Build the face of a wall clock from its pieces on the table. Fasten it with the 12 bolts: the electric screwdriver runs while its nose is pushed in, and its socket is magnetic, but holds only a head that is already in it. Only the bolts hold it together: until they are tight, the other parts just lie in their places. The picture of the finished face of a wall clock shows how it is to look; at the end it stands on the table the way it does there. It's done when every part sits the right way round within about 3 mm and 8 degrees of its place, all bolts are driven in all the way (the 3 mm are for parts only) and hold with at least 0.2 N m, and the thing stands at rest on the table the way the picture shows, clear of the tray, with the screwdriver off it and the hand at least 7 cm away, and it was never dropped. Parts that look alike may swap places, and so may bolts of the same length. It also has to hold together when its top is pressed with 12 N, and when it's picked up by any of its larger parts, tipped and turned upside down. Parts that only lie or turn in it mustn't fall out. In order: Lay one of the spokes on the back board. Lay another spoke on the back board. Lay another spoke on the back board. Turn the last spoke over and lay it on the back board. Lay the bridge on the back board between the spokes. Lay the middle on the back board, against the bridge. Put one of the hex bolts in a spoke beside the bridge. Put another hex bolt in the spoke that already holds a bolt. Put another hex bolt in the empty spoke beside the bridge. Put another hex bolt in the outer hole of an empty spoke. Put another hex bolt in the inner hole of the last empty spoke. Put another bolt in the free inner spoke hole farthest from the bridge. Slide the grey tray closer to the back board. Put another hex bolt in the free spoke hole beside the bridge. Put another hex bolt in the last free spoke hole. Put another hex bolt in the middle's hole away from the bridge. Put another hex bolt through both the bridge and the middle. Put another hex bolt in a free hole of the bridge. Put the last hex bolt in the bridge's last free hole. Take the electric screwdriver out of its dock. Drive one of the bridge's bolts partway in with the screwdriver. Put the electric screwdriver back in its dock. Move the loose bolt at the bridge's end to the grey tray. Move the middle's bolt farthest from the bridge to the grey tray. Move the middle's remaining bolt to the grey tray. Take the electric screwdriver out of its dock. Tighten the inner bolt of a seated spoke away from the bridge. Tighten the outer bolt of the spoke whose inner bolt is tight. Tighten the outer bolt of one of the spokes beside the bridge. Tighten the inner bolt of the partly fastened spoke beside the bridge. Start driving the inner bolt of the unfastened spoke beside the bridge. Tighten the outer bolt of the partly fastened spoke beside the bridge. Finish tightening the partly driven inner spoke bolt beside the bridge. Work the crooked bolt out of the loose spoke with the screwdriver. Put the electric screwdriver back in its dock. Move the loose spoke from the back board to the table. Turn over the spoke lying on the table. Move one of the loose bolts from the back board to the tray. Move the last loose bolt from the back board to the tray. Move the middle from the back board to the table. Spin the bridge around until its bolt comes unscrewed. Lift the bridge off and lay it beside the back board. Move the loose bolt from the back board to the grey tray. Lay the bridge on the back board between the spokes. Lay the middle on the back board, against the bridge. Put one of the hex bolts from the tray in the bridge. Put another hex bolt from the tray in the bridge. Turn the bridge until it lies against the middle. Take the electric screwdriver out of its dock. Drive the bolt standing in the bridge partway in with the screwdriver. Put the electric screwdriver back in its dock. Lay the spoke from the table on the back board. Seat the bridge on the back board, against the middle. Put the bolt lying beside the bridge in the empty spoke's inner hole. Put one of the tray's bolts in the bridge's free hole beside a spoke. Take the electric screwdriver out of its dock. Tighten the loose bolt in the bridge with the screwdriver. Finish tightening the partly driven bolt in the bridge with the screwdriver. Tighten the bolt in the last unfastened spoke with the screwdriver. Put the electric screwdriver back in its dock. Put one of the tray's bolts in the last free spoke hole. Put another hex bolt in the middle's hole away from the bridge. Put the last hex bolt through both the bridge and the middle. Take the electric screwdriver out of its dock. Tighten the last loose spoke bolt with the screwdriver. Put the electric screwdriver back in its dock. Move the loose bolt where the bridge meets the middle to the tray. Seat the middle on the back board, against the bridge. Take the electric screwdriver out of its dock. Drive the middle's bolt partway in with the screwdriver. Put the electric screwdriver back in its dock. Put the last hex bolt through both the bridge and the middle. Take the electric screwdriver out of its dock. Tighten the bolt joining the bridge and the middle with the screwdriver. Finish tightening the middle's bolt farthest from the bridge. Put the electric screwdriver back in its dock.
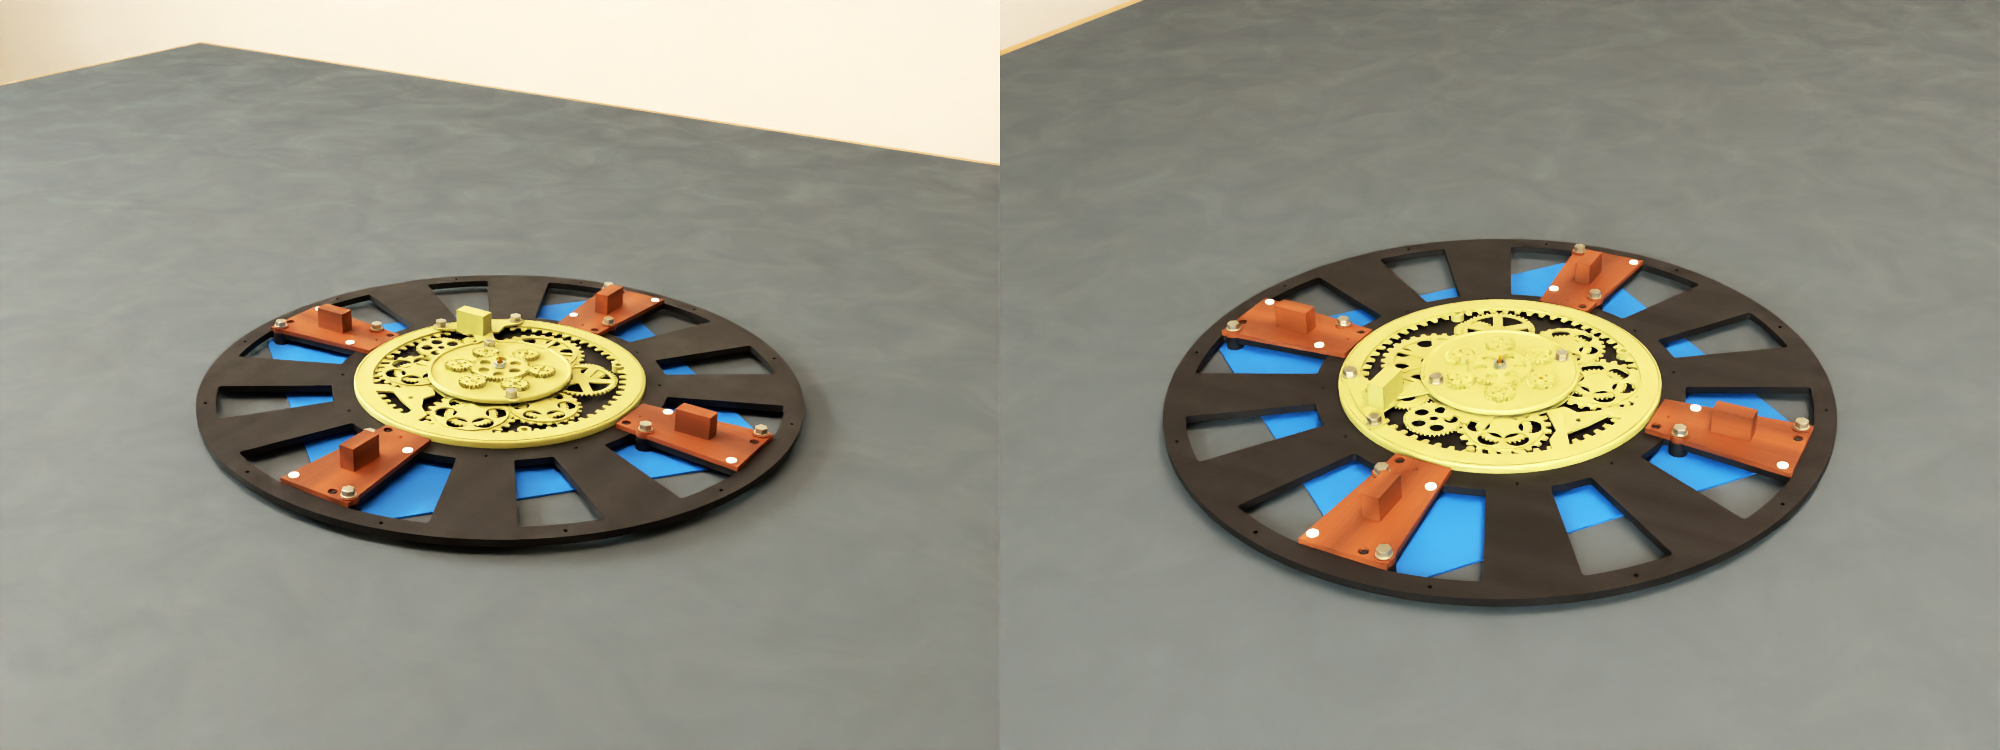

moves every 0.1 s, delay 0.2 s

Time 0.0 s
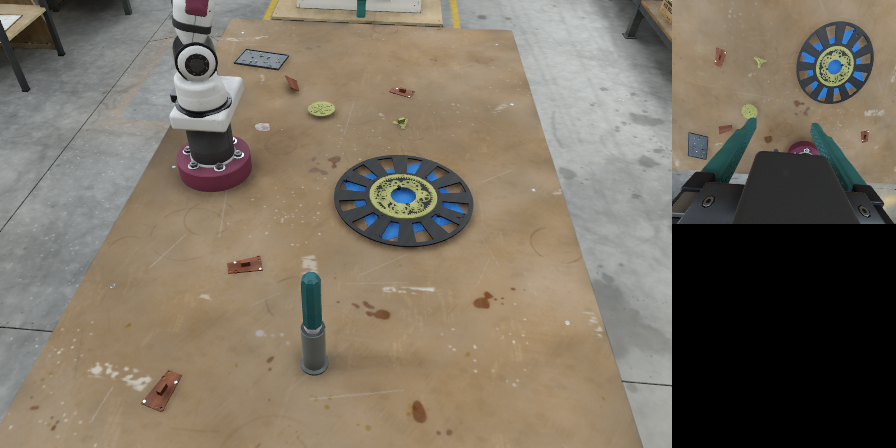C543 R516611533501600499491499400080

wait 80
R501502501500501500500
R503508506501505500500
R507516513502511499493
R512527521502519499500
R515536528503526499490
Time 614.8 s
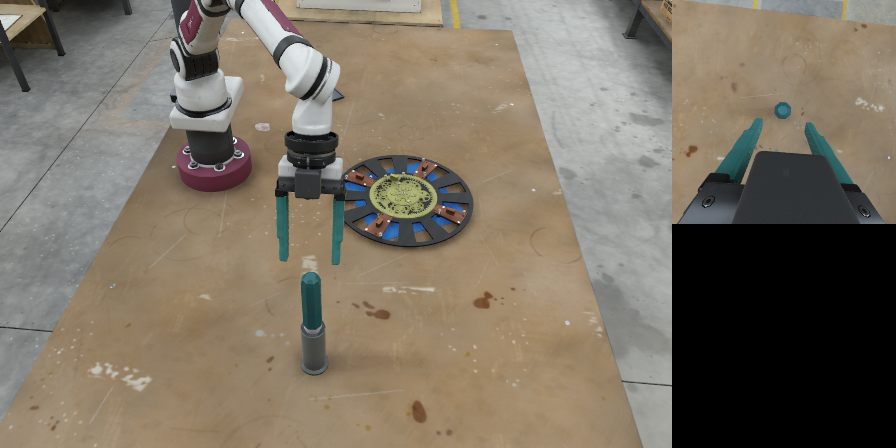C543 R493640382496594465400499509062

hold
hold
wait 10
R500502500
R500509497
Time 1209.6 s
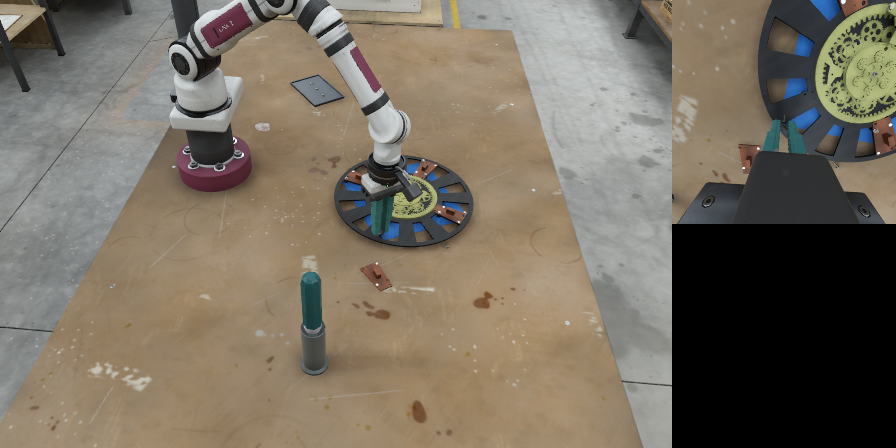C543 R526692451499600502589500546011

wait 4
R500502500
R500503500
R500504500
R500504500
R500503500
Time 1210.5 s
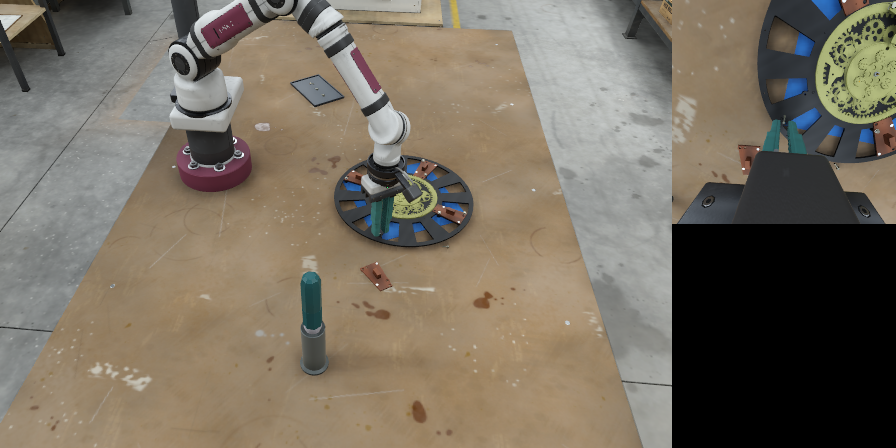C543 R526693451499600502589500546011

R500503500
hold
R500502500
hold
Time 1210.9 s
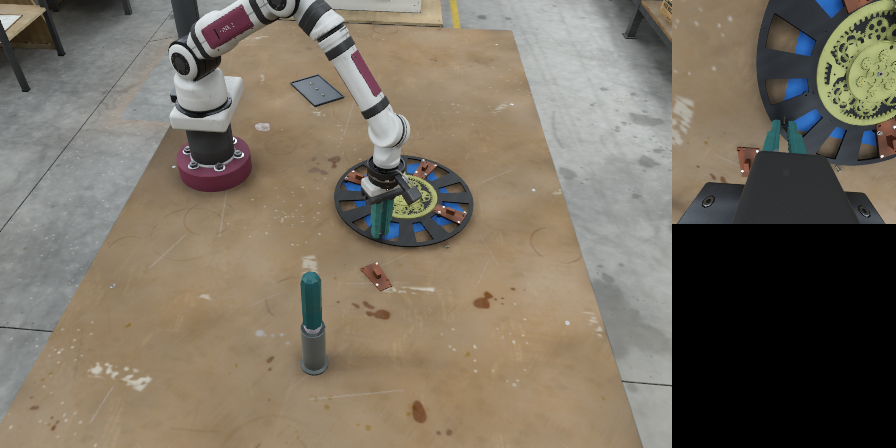C543 R526694451499600502589500546011

hold
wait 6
R500500500500500500497
hold
hold
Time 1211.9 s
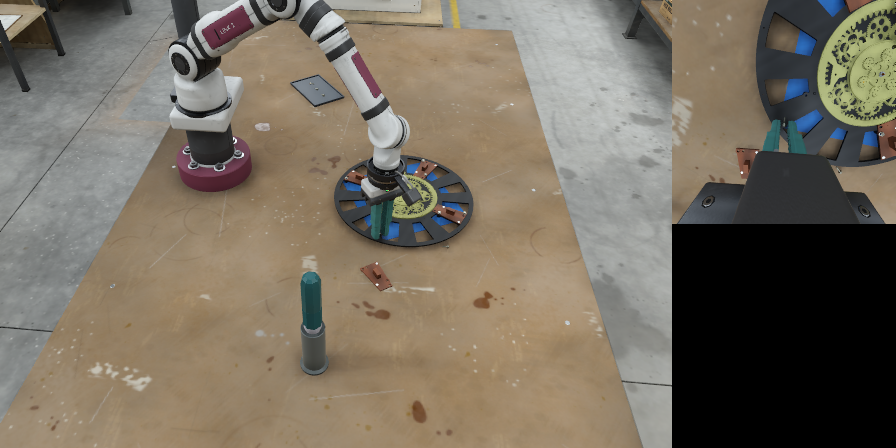C543 R526695451500600502589500546011

R500500500500500500497
hold
hold
hold
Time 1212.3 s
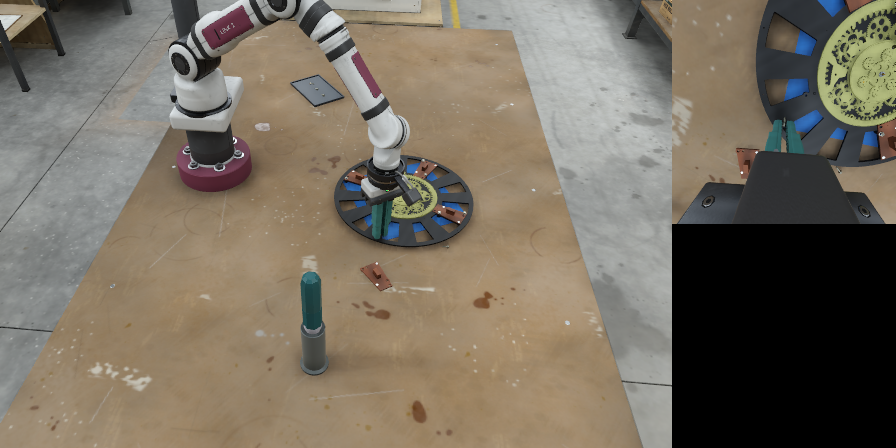C543 R526695451499600502589500546006

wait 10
R500497500
R500493500
R500487502
R499481507500499500500
R496481518500497500500
R492488533500494500500
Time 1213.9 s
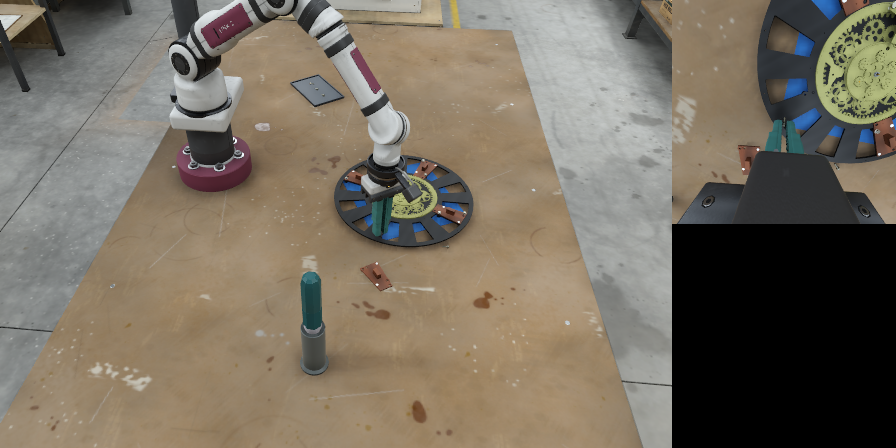C543 R526693451500600502589499546006

R489495546501491500500
R488499553501490500500
R487500556501490500500
R487499556501490501500
